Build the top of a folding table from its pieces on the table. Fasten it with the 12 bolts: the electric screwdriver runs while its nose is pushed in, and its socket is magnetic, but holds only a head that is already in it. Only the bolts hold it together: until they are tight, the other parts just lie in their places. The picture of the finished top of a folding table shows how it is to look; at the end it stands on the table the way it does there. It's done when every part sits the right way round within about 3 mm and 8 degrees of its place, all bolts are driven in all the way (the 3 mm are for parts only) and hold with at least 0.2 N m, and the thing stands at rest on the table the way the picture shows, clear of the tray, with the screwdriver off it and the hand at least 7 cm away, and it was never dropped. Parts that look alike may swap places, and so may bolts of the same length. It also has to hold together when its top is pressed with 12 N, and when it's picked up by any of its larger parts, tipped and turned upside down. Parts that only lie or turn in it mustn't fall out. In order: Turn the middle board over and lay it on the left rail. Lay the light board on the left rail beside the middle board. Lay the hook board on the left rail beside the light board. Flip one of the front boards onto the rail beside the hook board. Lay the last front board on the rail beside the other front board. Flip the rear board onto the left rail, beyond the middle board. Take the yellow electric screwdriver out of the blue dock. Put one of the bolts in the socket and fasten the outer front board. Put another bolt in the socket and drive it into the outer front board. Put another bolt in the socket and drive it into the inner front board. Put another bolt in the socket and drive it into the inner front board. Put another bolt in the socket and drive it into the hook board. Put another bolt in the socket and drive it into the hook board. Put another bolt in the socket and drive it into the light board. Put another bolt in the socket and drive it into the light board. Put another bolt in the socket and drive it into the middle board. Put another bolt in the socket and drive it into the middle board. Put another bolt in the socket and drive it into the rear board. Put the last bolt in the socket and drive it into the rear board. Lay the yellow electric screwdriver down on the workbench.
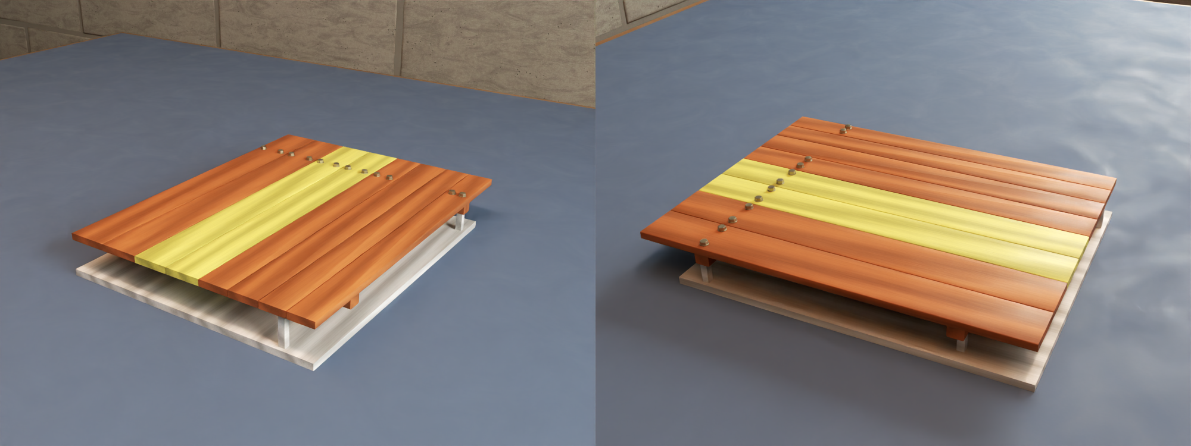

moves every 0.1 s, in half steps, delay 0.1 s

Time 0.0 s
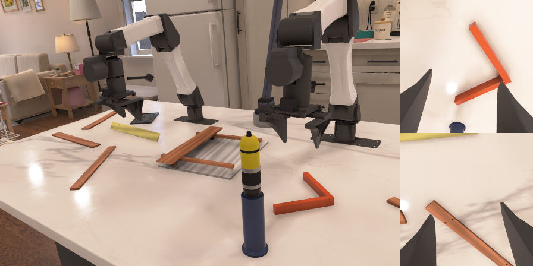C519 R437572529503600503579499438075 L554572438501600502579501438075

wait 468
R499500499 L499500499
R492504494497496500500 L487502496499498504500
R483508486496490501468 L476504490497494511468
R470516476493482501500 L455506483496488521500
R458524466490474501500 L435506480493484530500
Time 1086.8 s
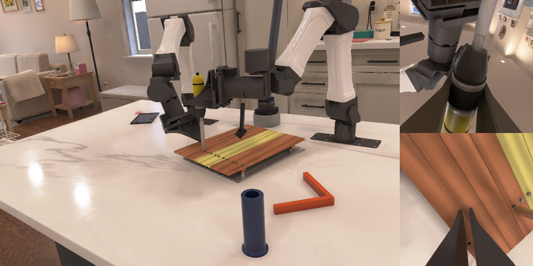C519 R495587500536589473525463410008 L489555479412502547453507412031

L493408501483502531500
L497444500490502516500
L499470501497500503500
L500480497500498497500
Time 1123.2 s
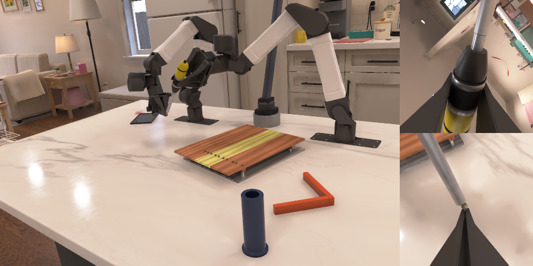C519 R465573537527563428406500465002 L474548513423503437555553436031

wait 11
R501496499
R501494496
R501492496500500500500
R500492497
R501492499 L494456506
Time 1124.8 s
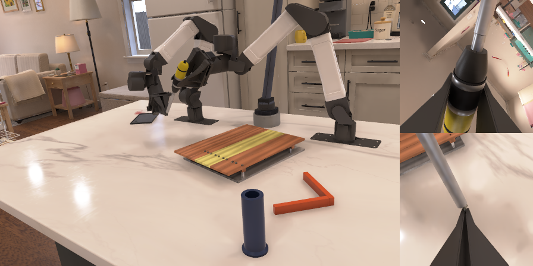C519 R465572537528563428406501465002 L474548513423503437555554436031

R501488496497498500500 L493462507509502517500
R503488497 L493466510
R507492499496498499500 L492466511
R511494500497498497500
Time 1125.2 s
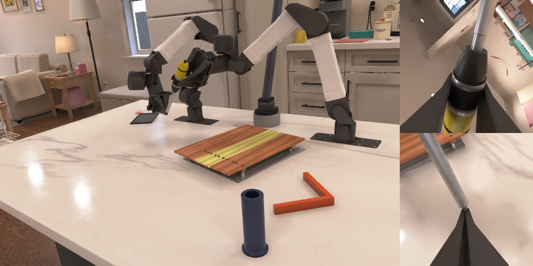C519 R466572537528563428406501465002 L474547513423502436555554436031

R514494500 L492464508
R514494500496496496500 L490466510
R513492501 L490470513
R511492500494496497500 L492470514506504514500
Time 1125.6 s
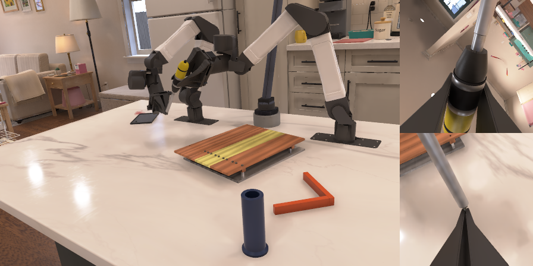C519 R466572537527563428406501465002 L474547513423502436555554436031

hold
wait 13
R510490499494496497500
R510490499492494500500
R510488496490492504500 L492472511507504513500
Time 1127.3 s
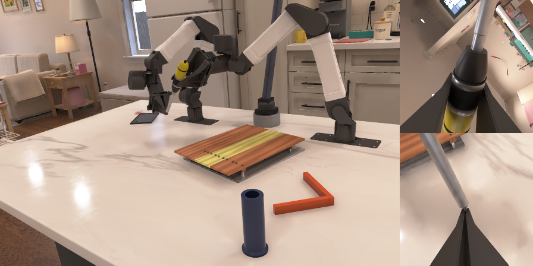C519 R466572537527563428406500465002 L474547514423502436555554436031

R508488494486488508500 L492474511
R504486493484486510500 L493476510506506511500
R503484492484486510500 L492474511
R501484493487484507500 L490474516503512514500
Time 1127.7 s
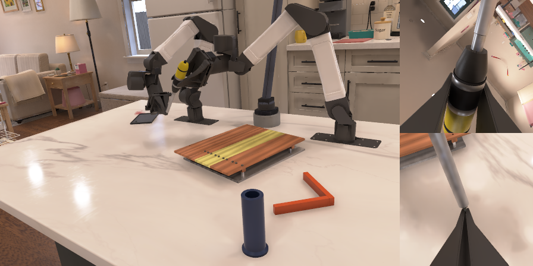C519 R465572537527563427409491460002 L474548513423502437555553435031

R501482493489484503500 L489472514503516517500
R504482493494482494500 L490470521501522521500
R503482494499482490500 L490466521501526524500
R501482493500482486500 L490464521500528525500
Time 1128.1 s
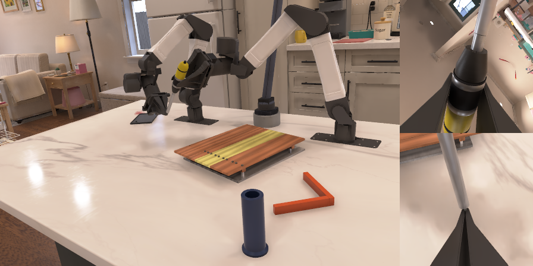C519 R465572537533563430414490450001 L473548514419498442548554431031

R501482493500482486500 L492460523499528527500
R500484492501482487500 L492458523499528527500
R499486493501482487500 L493456521499528527500
R499488493504482487500 L493456521499528527500
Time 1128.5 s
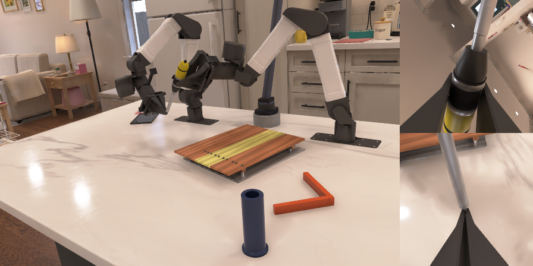C519 R465570536546563437420499440001 L472548514412490454534553423031

R500492494506482489500 L493456521499528527500
R500492494506482489500 L494454520500528528500
R500492494504482487500 L496454521500528528500
R501492493504482487500 L499454521499528527500
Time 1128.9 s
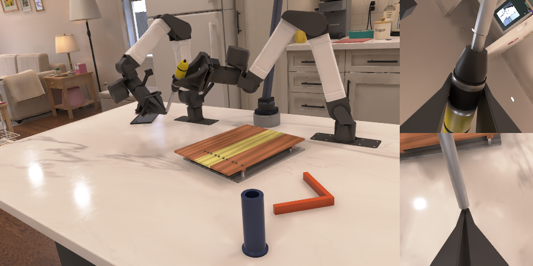C519 R465570536558562447428508431002 L472548515408482467520552417031

R501492493506484489500 L500454520499526527500
R503492494503490492500 L500456520500520523500
R503492494 L501458518503514520500
R504490493496504496500 L503462517504508516500
